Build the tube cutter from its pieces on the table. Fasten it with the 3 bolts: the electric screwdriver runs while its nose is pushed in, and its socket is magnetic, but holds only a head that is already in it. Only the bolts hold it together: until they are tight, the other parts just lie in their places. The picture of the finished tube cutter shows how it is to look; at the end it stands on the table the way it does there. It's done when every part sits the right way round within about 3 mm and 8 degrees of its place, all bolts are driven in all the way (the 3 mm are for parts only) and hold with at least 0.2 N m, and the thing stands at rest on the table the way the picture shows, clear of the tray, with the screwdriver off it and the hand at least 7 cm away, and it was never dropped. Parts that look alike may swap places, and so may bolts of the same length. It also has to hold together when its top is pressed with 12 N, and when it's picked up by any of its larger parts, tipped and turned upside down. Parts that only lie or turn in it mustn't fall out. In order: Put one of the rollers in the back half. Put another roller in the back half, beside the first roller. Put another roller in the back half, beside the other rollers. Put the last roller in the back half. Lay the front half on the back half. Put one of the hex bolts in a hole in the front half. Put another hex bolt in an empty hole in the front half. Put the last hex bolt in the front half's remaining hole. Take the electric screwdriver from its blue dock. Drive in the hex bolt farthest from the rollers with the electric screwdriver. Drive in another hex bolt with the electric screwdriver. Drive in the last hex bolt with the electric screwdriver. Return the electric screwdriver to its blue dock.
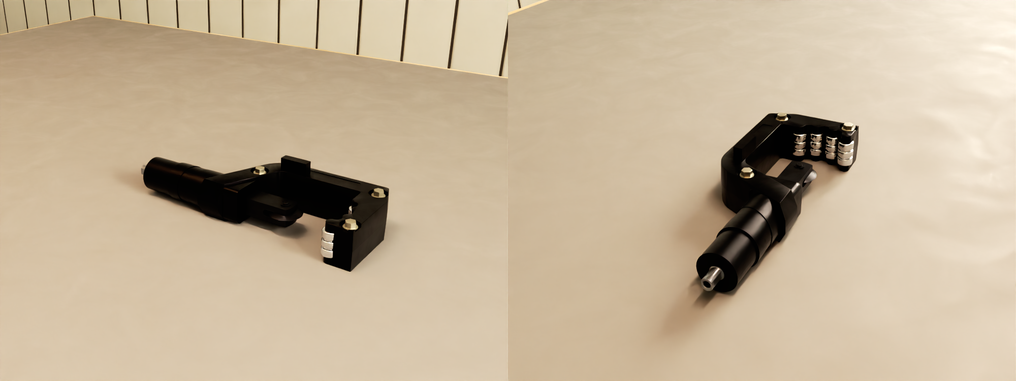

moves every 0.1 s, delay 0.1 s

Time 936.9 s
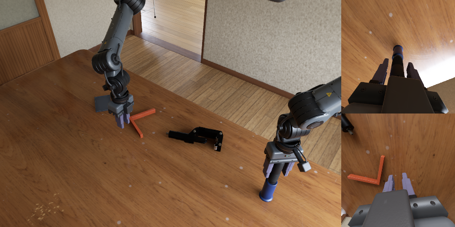C542 R450704461497600503445501417024e459601524 L583692393499600501600500510052e642576394

L499468501
L499467500e507482497
L500468500
L500470500
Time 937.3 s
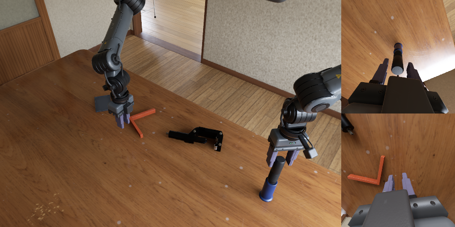C542 R450705461497600503444501417024e458602525 L583677393499600501600501510052e646568393

L500476501501500499500
L499484500
L499491500
hold
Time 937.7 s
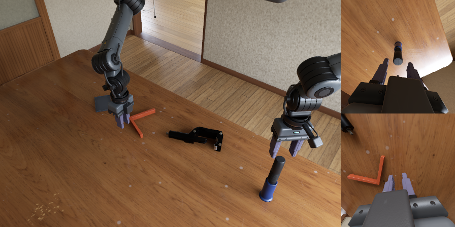C542 R450704461497600503444501417024e458601525 L583669393500600501600500510052e647565393

hold
hold
hold
hold
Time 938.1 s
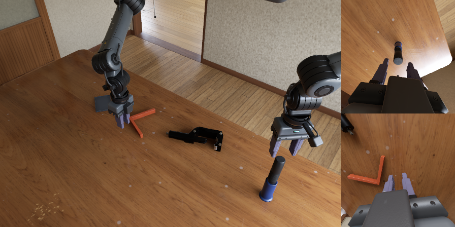C542 R450704461497600503445501417024e458601525 L582669393500600502600500510052e647565393

hold
hold
hold
hold
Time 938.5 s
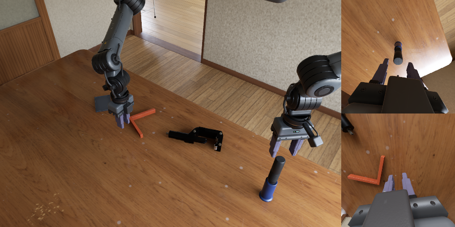C542 R450704461497600503445501417024e458601525 L582669393500600502600500510052e647565393

done
